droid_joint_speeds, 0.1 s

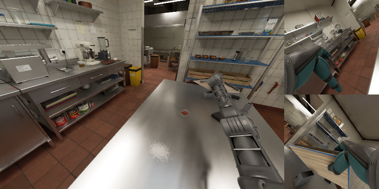R joints 52 76 -3 35 -11 -41 46, 311 -1070 1002, -3 -70 -71, 8 -71 70, 19, tips 13 31 122, 21 66 127, 3 65 127, -13 63 123. L joints 52 75 -53 125 42 -38 44, 568 239 865, 47 -17 -87, -80 32 -50, 96, tips 15 12 123, 22 -106 124, 4 -106 125, -12 -107 122. Torso joints 132. Base. Head -46 30. Camera 223 -65 1321, 60 -62 -50, -71 -70 0

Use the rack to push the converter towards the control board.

[0.87, -0.18, -0.03, -0.06, 0.53, -0.62, -1.07, 0.96, 0.000, 0.000, 0.000, 0.000, 0.000, 0.000, 0.003, -0.010, -0.011, 0.000, 0.000, 0.000, 0.00, 0.00, 0.00, 0.00, 0.01, 0.00, 0.00, 0.00, 0.000, 0.000, 0.000, 0.000, 0.000, 0.000, 0.000, 0.000, 0.000, 0.000, 0.000, 0.000, 0.000, 0.000, 0.000, 0.00, 0.00, 0.00]
